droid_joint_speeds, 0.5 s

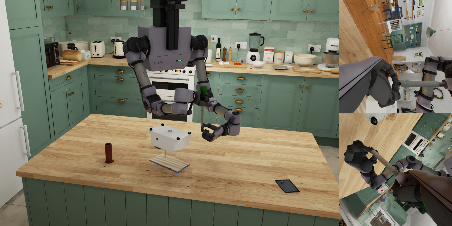R joints 23 -9 84 -111 108 3, 469 61 387, 37 92 -13, -90 31 -31, 0, tips 33 78 94, 26 110 121, 5 37 67, -11 32 64, -25 27 65. L joints 12 0 76 92 -89 31, 434 6 244, -48 -80 36, -69 60 41, 0, tips 15 -39 108, 21 -50 109, 5 -43 68, -12 -41 60, -27 -39 54. Torso joints 576. Base. Camera 1794 -910 901, -83 44 -33, 47 89 1

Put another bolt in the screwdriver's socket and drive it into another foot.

[0.00, 0.00, 0.00, 0.00, 0.00, 0.00, 1.00, 0.000, 0.000, 0.000, 0.000, 0.000, 0.000, 0.000, 0.000, 0.000, 0.000, 0.000, 0.000, 0.000, 0.000, 0.000, 0.00, 0.00, 0.02, 0.00, 0.00, 0.02, 1.00, 0.000, 0.000, 0.000, 0.000, 0.000, 0.000, 0.000, 0.000, 0.000, 0.000, 0.000, 0.000, 0.000, 0.000, 0.000, 0.000, 0.000, 0.000, 0.000]
